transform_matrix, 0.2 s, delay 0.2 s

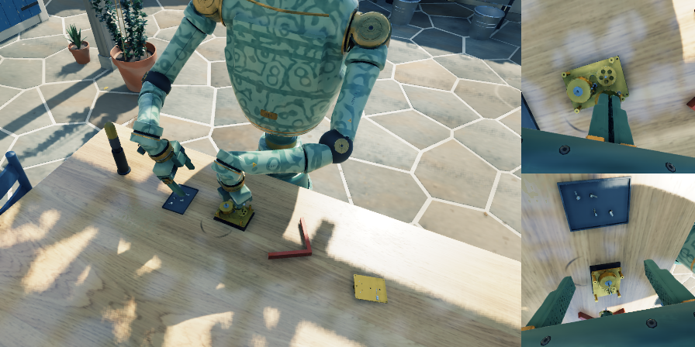R 426 -154 132, -22 32 -92, -96 -23 15, 90. L 420 22 104, -21 0 -98, 49 87 -10, 3. Base. Camera 1054 351 983, -64 -26 -72, -41 91 3
right matrix: 0.165 -0.961 -0.221 0.426 -0.919 -0.231 0.320 -0.154 -0.359 0.151 -0.921 0.132; gripper: 0.090
left matrix: -0.846 0.489 -0.211 0.420 0.500 0.866 0.003 0.022 0.184 -0.103 -0.978 0.104; gripper: 0.003
base: 0.000 0.000 0.000

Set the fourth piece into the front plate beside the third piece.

left matrix: -0.846 0.489 -0.211 0.419 0.500 0.866 0.003 0.023 0.184 -0.103 -0.978 0.090; gripper: 0.000
